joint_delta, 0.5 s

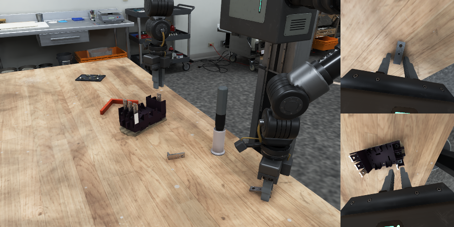R joints 95 1 -110 91 -70 5 66, 495 -22 159, 0 -1 -100, -91 -41 0, 18. L joints 81 65 -123 98 -50 -9 -112, 397 496 12, -1 0 -100, -80 -60 0, 34. Torso joints 772. Base. Camera 878 925 540, -37 -82 -44, -91 42 -1

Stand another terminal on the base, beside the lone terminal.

L499499500499500501500466 B500500500
